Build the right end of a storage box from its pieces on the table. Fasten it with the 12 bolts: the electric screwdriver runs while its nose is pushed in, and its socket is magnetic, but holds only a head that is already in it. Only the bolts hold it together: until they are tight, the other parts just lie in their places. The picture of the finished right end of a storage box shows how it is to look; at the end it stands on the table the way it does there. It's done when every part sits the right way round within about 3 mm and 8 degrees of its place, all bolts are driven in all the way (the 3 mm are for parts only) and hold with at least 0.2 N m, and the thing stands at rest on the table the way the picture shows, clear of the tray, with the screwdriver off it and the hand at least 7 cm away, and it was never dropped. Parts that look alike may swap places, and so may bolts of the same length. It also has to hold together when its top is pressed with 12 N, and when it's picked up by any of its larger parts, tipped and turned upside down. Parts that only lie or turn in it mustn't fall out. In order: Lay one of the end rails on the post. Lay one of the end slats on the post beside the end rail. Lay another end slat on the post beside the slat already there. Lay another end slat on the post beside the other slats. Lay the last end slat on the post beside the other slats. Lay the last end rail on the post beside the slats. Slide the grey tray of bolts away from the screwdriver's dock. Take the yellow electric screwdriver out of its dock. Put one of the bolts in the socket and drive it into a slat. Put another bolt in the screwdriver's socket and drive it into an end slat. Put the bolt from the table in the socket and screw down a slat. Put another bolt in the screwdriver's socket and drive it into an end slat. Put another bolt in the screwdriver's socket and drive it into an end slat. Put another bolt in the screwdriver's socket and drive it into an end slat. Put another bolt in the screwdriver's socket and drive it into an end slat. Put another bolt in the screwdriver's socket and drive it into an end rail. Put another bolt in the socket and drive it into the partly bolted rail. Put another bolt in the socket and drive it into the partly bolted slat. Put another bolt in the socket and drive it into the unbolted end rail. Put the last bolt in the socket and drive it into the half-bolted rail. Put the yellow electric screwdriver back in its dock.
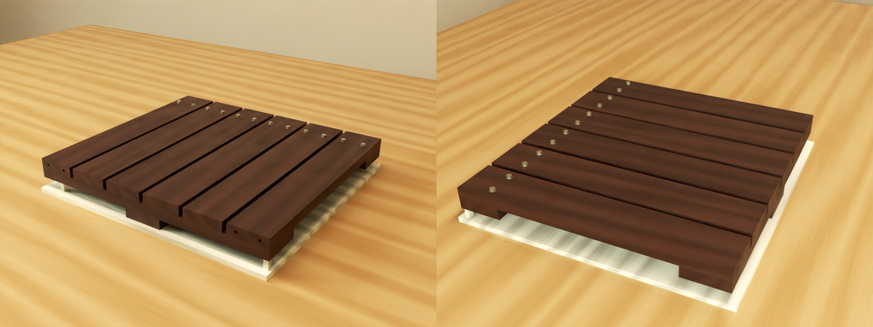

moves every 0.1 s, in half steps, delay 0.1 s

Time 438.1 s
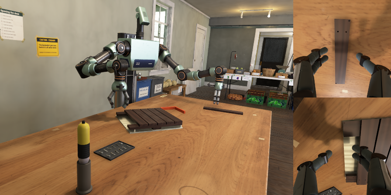C513 R462580550501600497592500540050t500466645i512533647m488534647e400534597 L643582641499600497542504591071t500545645i512456647m488456647e583543693

hold
hold
L499498502
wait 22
Lt500499500i500501500
L501506503498498499500t500498500m500501500
L501518503t500492500i500506500m500505500
L501536503t500483498i500512499m500512499
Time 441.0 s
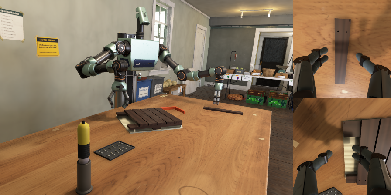C513 R462580550501600497592500540050t500466645i512533647m488534647e400534597 L643583641499600496541504591070t500544645i512457647m488456647e582543693

L502550501498498499500t500475495i500519497m500519497
L502552501t500503500i500499500m500500499
L501542503i500494501
L501526503m500490501
L499516502
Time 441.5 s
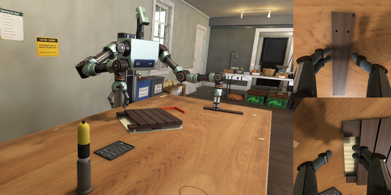C513 R462580550501600497592500540050t500466645i512533647m488534647e400534597 L644595641499600496540504592059t500538645i512462647m488462646e581545694

L499508502
hold
hold
Lt500495500i500505500m500505500
Lt500488500i500512500m500512500
hold
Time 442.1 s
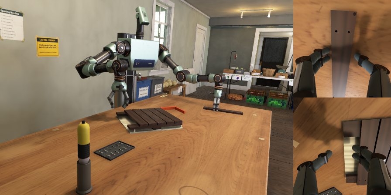C513 R462580550501600497592500540050t500466645i512533647m488534647e400534597 L644596641500600495540504592057t500538645i512464647m488464646e581545694

R501498503 Lt500488500i500512500m500512500
Lt500497499i500502499m500502499
Lt500489497i500507498m500507498
Lt500481494i500513496m500513496
Lt500479493i500515496m500515496
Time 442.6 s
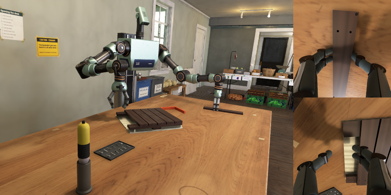C513 R462580550501600497592500540050t500466645i512533647m488534647e400534597 L644596641500600496540504592042t500530645i512471646m488471646e581545694

Lt500477493i500518496m500518496
L498496503
L498484503
L499468502i500518495
L499452502m500518495
L499448502
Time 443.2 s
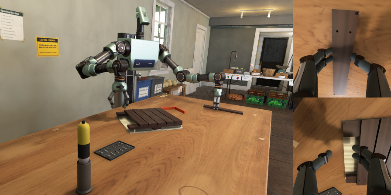C513 R462580550501600497592500540050t500466645i512533647m488534647e400534597 L644591640500600496540504592041t500529645i512471646m488471646e581545694

L499454502
L499468502
L499484502
hold
hold
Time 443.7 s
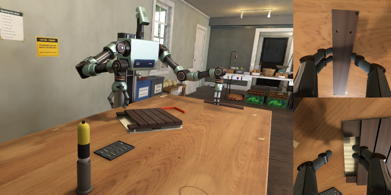C513 R462580550501600497592500540050t500466645i512533647m488534647e400534597 L643584640499600496540504592041t500529645i512471646m488471646e582544693

hold
Lt500479494
hold
hold
Lt500478493
hold
hold
hold
hold
Li500517496
hold
hold
hold
hold
hold
hold
Lm500518495
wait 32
R507494504502496497500 L497490498496496502500
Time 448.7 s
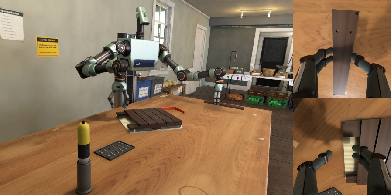C513 R462580550501600497592500540050t500466645i512533647m488534647e400534597 L643584640499600496540504592041t500530645i512471646m488471646e582544693

R521490509507492493500t500499500i500501500 L491480492491488506500
R541482518514488483500t500491500i500509500m500509500 L483464479487476513500
R565474524519482474500t500489500i500511500m500510500 L475448469482466519500
R581470530524478468500 L466436458478456529500
R590470531526476464500 L459432453477450535500m500519494
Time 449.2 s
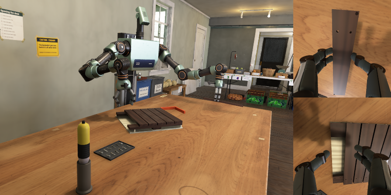C513 R473577553515598510585482549066t500458645i512541647m488541647e406538596 L639576635490598484520518596041t500530645i512471646m488471646e584542693

R590468531525476462500 L452426449480444542500
R590468531524476461500 L444426446482442548500
R587468532522478459500 L442432447485446552500
R589470533520480458500 L443440452489450553500
R592470532520480456500 L438444452495452559500
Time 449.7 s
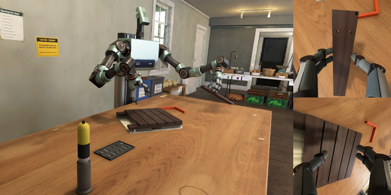C513 R500568563545580539557440556071t500455645i512544647m488543647e426549594 L622559621464583457457527586041t500530645i512471646m488471646e586538692

R589470533518480454500 L431446449498454564500
R587470532515484455500 L429452448502456566500
R587470532514486454500 L429462448504460565500
R590470531515486452500 L429470448507464569500
R590472531515488452500 L427476447511468574500
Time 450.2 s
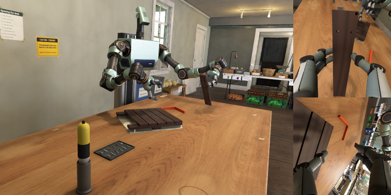C513 R523561570564553557521418553071t500455645i512544647m488543647e439553596 L604548609444559442424492564041t500530645i512471646m488471646e583540690

R594472532513490451500 L426480446514472579500
R593470530513492451500 L427482447519476580500
R590470531513494451500 L431486452520482578500
R584472532512498453500 L438490459521488574500
R570476528509500461500 L452494468517492562500
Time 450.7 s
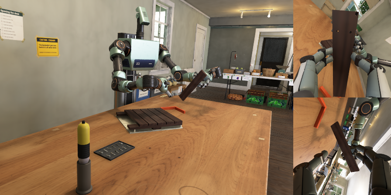C513 R551552579574509567474412540071t500455645i512544647m488543647e461557603 L582542593427519434445427540041t500530645i512471646m488471646e573545685

R552484520504500472500 L467496478512496544500
R528490512503500485500 L481498489508498524500
R510494507502500494500 L491498499503500509500
L496498502501500503500
hold
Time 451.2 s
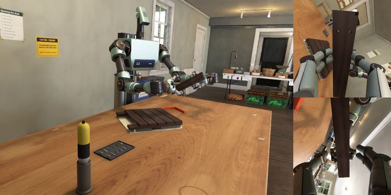C513 R559550582574497567462416538071t500455645i512544647m488543647e467557605 L577542590425507434462414534041t500530645i512471646m488471646e570547684

hold
hold
hold
hold
hold
hold
R499498502
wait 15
R501498506
R508496513501502498500
R517496521501504498500
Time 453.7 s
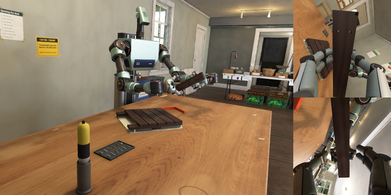C513 R559550582574497567462415538071t500455645i512544647m488543647e467557605 L577542590425507434462414534041t500530645i512471646m488471646e570547684

R528496530501506498500
R531496533502506497500
R527498528
R520498521
R511498512
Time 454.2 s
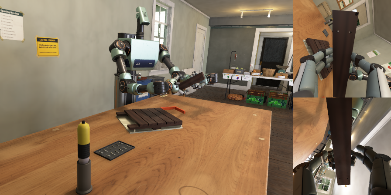C513 R566549588576494564462416538071t500455645i512544647m488543647e470560611 L578542590425507434462414534041t500530645i512471646m488471646e570547684

R504498508
hold
hold
R499498502t500506500i500494500m500494500
Rt500512500i500488500m500488500
Rt500512500
